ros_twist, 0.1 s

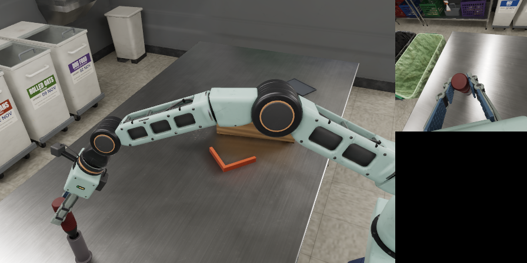R 805 296 207, 53 31 -79, 50 -87 0, 36. Base. Camera 194 628 859, 40 -70 -59, -88 -46 -6

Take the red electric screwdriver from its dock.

twist: {linear: {x: -0.003, y: -0.011, z: 0.169}, angular: {x: 0.00, y: 0.00, z: 0.00}}
gripper: {position: 0.000}
cmd_vel: {linear: {x: 0.000, y: 0.000}, angular: {z: 0.00}}
